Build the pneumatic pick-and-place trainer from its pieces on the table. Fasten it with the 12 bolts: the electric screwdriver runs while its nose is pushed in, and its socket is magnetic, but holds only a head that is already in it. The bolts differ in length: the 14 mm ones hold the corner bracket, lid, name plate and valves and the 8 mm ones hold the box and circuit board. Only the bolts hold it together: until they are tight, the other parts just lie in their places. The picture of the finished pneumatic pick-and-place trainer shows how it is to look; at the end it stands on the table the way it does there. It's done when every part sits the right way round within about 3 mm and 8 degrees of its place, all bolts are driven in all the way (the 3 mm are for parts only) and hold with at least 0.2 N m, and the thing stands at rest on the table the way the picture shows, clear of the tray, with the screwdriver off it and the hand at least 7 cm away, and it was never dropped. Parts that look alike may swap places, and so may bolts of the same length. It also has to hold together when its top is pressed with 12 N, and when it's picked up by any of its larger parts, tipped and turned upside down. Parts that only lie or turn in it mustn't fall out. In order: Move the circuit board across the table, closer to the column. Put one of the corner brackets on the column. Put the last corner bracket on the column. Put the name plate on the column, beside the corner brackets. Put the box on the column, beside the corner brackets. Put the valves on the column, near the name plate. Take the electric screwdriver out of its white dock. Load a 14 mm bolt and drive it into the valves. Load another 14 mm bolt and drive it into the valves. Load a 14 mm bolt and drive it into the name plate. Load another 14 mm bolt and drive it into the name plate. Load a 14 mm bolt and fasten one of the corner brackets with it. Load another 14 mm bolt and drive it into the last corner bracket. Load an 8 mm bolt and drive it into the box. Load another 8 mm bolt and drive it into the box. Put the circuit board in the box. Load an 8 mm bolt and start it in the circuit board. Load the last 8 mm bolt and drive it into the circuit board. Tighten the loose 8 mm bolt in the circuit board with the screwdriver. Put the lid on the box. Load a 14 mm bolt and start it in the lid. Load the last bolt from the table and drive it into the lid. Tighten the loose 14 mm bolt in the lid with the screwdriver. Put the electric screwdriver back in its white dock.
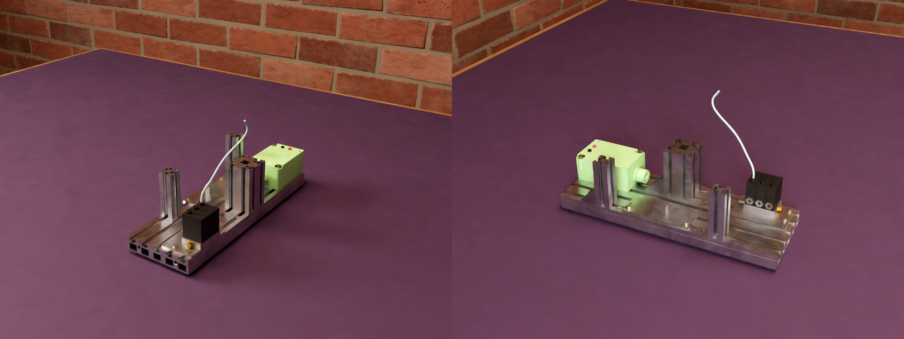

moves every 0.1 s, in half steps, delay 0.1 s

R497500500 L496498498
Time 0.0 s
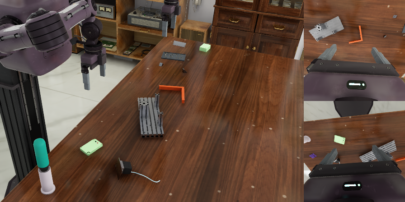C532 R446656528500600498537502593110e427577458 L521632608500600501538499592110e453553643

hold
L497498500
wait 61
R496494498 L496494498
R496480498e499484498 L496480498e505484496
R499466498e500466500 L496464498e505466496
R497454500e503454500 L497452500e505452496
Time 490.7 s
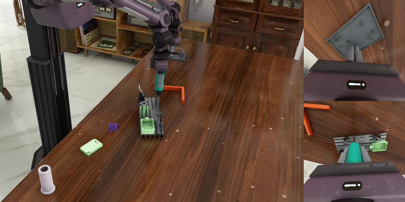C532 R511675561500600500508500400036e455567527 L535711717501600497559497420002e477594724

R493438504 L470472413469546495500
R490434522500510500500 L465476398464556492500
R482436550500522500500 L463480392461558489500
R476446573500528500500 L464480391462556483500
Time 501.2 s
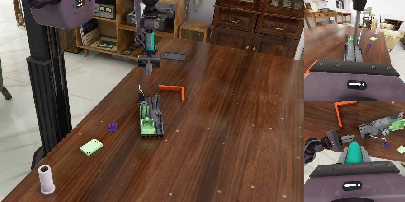C532 R499645599501600501494501400036e455550543 L499681598498511401400501502002e480611712

R496500498501458502500
R496500498498458501500
R494500500498458501500
R494500500501458502500
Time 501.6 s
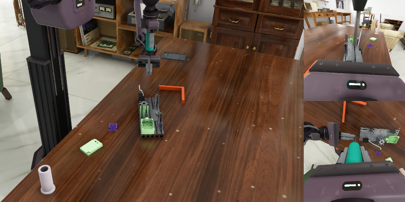C532 R500645599500600501527500404036e455547545 L499681598498511401400501503002e480611712

R496498498501458502500
R496498498500458503500
R494500500498460501500
R494500500498482501500
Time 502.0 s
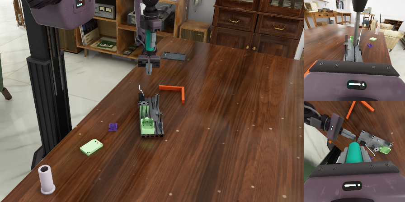C532 R500646599500600501556501417036e454545546 L499681598498511401400501502001e480611712

R496498498501508502500e502500506
R495498497501514502500
L499496498
hold
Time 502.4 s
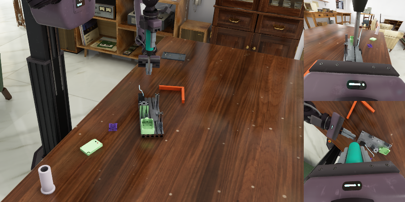C532 R499646599500600501556501417036e453544546 L499681598498511401400501503002e480611712

R497498500500502503500
hold
hold
hold
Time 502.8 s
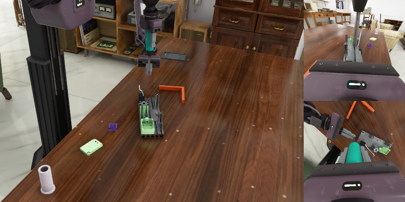C532 R500645599500600501555501416036e453544547 L500681598498511401400501503002e480611712

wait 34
L497496500
hold
L497494500
hold
L499496498500500500514
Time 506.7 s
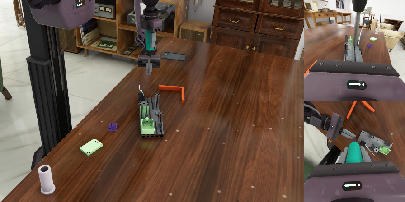C532 R500645599500600501555501416036e453544546 L499681598498511401400501502002e480611713

L499496498500500500510
hold
R496500498
hold
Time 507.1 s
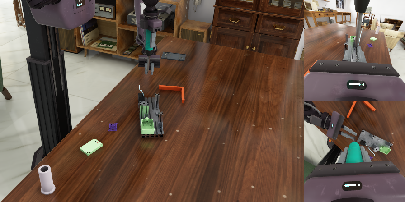C532 R499645599499600501555501416036e453544547 L500681598498512401400501502012e480611713

hold
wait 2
L496498501
L496504511
R499500496 L500508524500500503503
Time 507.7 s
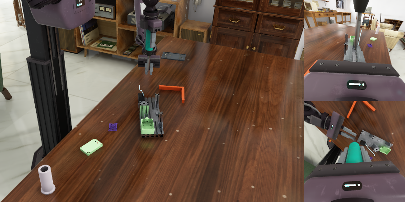C532 R499646599499600501555502416036e453544547 L499681599498511401400501502012e480611713

R500500487499502498500 L504510544505498515497
R503502473499506498500 L507510560511494528500
R507506449500512500500 L509510566519490544500
R511510430500518500500 L512512566524488559500
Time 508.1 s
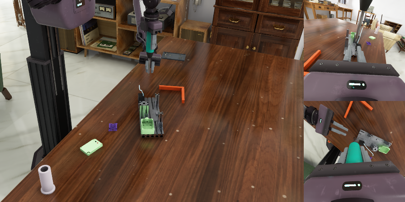C532 R500647595499600500552501415036e453545545 L501684610499517401401485499015e478608717

R515514419502520499500 L515514564525486563500
R517516412502522499500 L515516564528482563500
R517516409500522500500 L516514565528478560500
R517516409500522500500 L516514568527474559500
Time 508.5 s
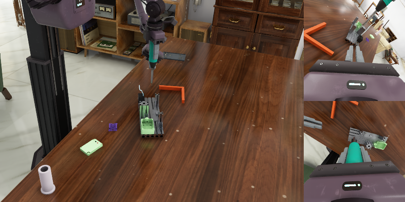C532 R504651577499600501538501407036e451547534 L505687624498535406420443480008e473599725

R517518409499522498500 L515512566527472559500
R517518409499522498500 L515510566525470557500
R518520411500522500500 L515512566526466554500
R516526415500522500500e497538471 L515514566527464553500
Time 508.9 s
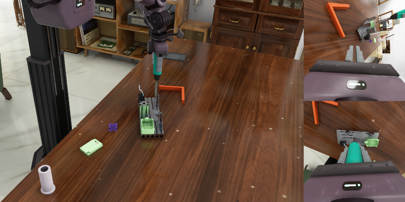C532 R509656557500600501522501402036e448551526 L508690639499552415459422453008e469593729

R513532426500518500500e501548473 L515512564527460550500
R508538445500514500500e505550478 L513514565526458549500
R502544469499508498500 L513512568526456549500
R498544489 L515512566526454546500
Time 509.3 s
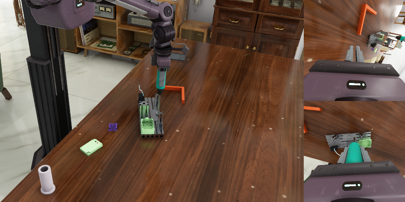C532 R512664542499600501509501400036e448560519 L512693654500568427509427432008e466589732

R499530498 L515510566526452543500
R498514501500500500500 L516510568527450540500
R496504501 L516510568527448538500
L516510568527446535500
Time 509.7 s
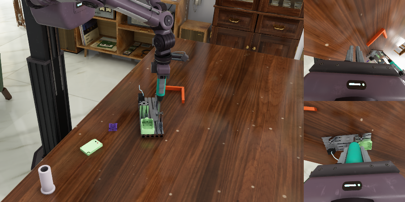C532 R512671542499600501508501400036e449565519 L516696669500581442556452432008e464587733

L515510566526444530500
L513510568526442530500
L515510569526440528500
L516510568525440523500
